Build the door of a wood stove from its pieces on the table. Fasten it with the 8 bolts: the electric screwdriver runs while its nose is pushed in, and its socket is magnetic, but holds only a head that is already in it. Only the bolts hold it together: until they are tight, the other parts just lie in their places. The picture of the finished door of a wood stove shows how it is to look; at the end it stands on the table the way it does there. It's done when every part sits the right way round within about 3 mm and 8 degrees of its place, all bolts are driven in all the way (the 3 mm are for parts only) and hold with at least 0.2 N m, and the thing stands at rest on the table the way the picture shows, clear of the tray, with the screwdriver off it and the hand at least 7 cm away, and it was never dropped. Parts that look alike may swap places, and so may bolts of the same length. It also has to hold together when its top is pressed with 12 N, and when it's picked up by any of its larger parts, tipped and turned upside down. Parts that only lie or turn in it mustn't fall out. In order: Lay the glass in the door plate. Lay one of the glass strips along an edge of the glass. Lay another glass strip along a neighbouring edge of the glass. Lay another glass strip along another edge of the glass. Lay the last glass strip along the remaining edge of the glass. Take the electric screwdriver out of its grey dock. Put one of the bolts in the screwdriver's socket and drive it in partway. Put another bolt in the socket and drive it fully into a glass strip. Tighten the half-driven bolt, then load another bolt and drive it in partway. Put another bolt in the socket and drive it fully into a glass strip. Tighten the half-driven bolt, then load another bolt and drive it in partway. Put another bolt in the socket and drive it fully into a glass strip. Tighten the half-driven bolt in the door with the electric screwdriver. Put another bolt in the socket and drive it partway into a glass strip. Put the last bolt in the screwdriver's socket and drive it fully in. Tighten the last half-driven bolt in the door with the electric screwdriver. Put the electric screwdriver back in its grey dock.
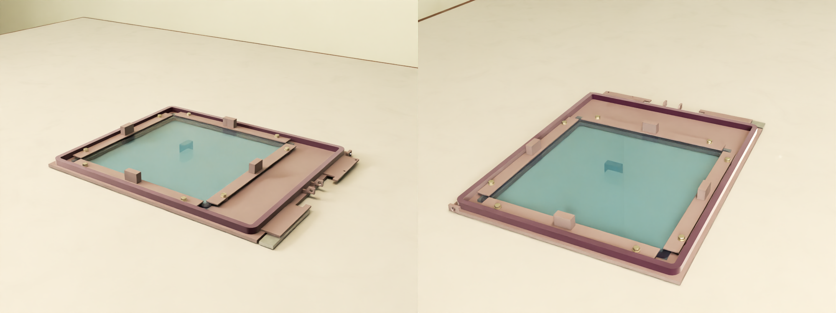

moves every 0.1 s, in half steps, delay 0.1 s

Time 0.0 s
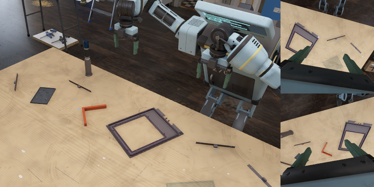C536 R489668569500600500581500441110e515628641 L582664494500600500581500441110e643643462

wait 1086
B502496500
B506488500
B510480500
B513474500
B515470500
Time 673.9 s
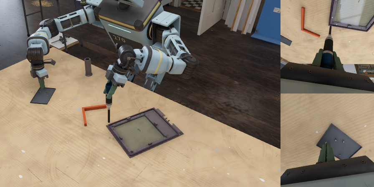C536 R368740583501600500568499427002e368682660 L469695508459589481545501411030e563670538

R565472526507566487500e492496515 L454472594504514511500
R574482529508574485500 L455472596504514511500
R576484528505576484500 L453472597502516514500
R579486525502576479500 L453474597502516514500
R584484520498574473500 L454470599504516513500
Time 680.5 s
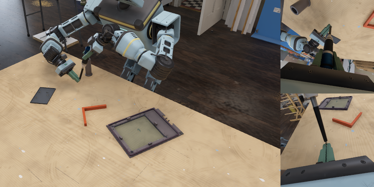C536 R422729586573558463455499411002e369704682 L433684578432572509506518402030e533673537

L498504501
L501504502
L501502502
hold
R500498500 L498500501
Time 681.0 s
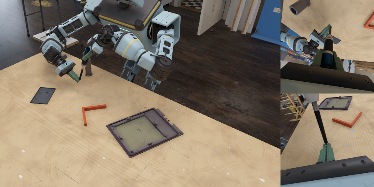C536 R422729586573558463455499411002e369704682 L433685578432572509506518402030e533674537

L498500501500498500500
L499502498504488499500e497492499
L501502497510474497500
L503502497511466494500
R500496500 L501500497511464494500
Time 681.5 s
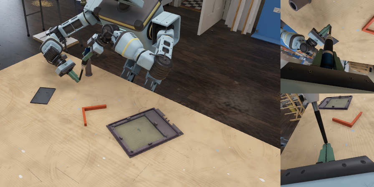C536 R422730586572558463455499411002e369704682 L433686578432573505516521404030e532672537

L501502497511464494500
L501502497511464494500
L501502497511464494500
L503502497511464494500
L503502497511464494500
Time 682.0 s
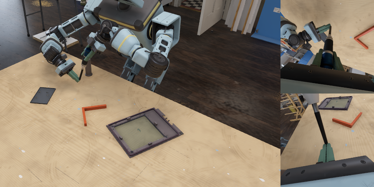C536 R422729586573558463455499411001e369704682 L433686577437577489550530419030e526670538

L503502497513464494500
L501500497512464492500e471482507
L502500499510464493500
L504500499511464494500
L504500499511464494500
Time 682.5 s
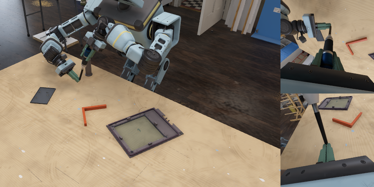C536 R422729586573558463455499411001e369704682 L434687577446582479574534441030e518667540

L504500499511464494500
L502500499511466494500e476480510
L502500499507476496500
hold
hold
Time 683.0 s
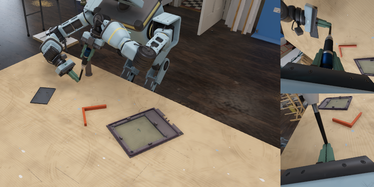C536 R422729586573558463455499411002e369704682 L435687577458587473589534470030e512664542

hold
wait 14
R500500500500500500515
R500500500500500500508
hold
hold
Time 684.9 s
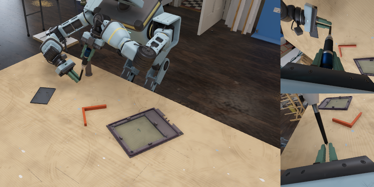C536 R422729586573558463455499411012e369704682 L435687576458587473589534470030e512664542

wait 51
R493502504 L503492497
R475504514 L512476490500502500500e517476495
R460500527501492502500 L523466474499508498500e544458486
R459490542504472505500 L537478446499516496500e575472478
R471480549504452511500 L546494420496524495500
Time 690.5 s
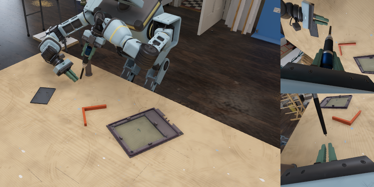C536 R417730589573558464457499410009e368703685 L437683574458587473589533468030e516659541

R490472547503434516500 L550502406496530493500
R504470547504422518500 L551506404495530491500
R505468542501418516500e505462423 L553506403494530494500e592514494
R502472539497418518500 L551506404492530494500
R498474534495418518500e505440431 L551508404492532494500e572524502
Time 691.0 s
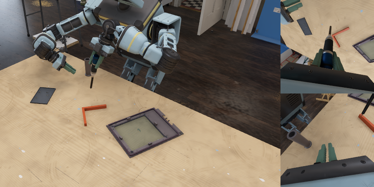C536 R414724601574568505507499400009e367696672 L449683553458589480581527447030e542663536

R494478527493418517500e501418437 L549510405492532494500
R486480521490418516500e501406443 L551508402492532494500
R485486517488418514500e506406452 L551508402492532494500
R481486512485420511500e510404459 L549508405491532497500
R479490507484420509500e514406466 L550510406491530497500
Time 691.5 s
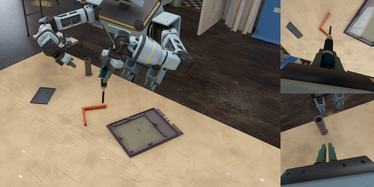C536 R411718609537580547579499439009e368675657 L464686524458590488560518422030e558667537

R477494501483420507500e516408472 L552510406490530495500
R475496493482420504500e519412479 L551506404491532497500e509502501
R472500490484420501500e512442492 L549506405491532497500
R472500484480420498500 L547500403489532499500
R472512484484420495500 L548514407491530497500
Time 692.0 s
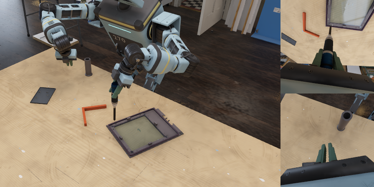C536 R405716608496589545600500509009e372652651 L478688498457590493535509407030e563667538

R470508478483420493500e491496518 L543508411491528499500
R469512474484420490500 L540508420491526499500e467488494
R468516470486420490500 L532512435491522499500
R468518464488420487500 L523516453492516501500
R468526466491420484500 L514532472497510499500
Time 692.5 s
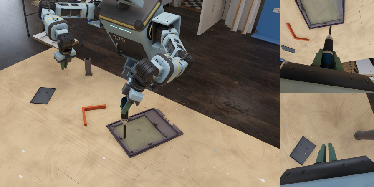C536 R398718603478595523572500569009e370652655 L489691477457590497513503401030e555665537

R465524461493420483500 L505528488
R464526459495420483500 L499518498
R463530457498420482500 L500508500
R463532457499422484500
R464534459501428485500
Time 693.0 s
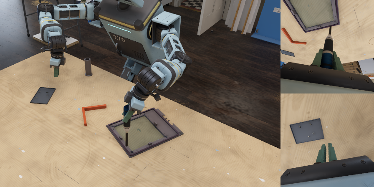C536 R387726591486599501499499600009e366659661 L491697471457590498506500400030e553667537

R467534462504436486500
R470532465503446489500
R474534472501458491500
R482538483503470495500 L501498502
R491538490501482497500
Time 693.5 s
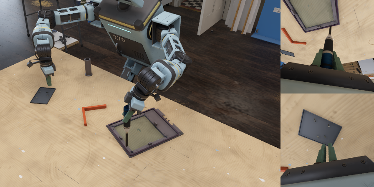C536 R379735581499600499447500585009e367667657 L491697471457590498507500400030e553667537

R497530497
R500520500
R500510500
hold
hold
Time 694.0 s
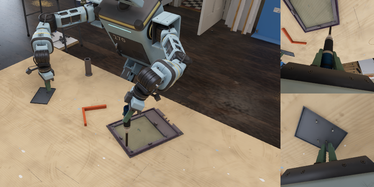C536 R377742580500600500440500580009e369671655 L491697471457590498507501400030e553667537

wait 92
L502500499
L504504499
L506506500
L506506500
L504506501
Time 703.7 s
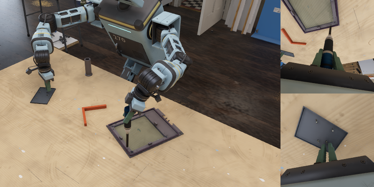C536 R377742580500600499440500580009e369671655 L492698471457590498507501400030e554668537

L504504501
L503504501
hold
L500502500
L500502500
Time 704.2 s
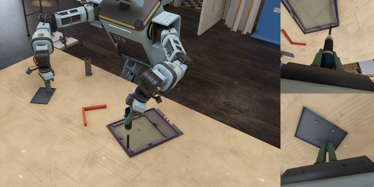C536 R377742580500600499440500580009e369671655 L493700471457590498507501400030e555669537

L500504500
L500502500
L500502500
hold
L501500502
